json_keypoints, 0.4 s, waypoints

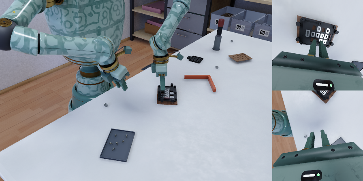R 412 -173 901, 0 42 -91, 100 0 0, 22. L 455 49 809, 17 -4 -98, 58 -81 13, 11. Base. Camera 1016 -773 1446, -55 62 -55, 75 66 0
{"right": {"points": [411.3, -223.7, 1010.1, 390.6, -172.7, 901.4, 432.7, -172.9, 901.5]}, "left": {"points": [434.9, 54.2, 927.3, 464.6, 36.6, 811.3, 446.4, 62.0, 807.0]}, "base": [0.0, 0.0, 0.000]}

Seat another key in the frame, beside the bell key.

{"right": {"points": [411.3, -223.8, 1010.0, 390.5, -172.8, 901.4, 432.7, -173.0, 901.4]}, "left": {"points": [434.1, 54.1, 926.0, 462.5, 38.3, 809.7, 446.7, 60.1, 806.0]}, "base": [0.0, 0.2, 0.000]}
